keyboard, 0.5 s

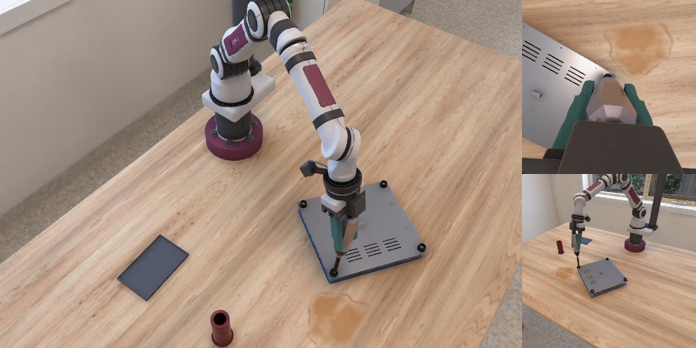R 181 799 484, 16 97 -18, -75 0 -67, 33. Camera 986, 1 77 63, 100 -1 0

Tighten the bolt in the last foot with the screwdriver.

> f4 x33
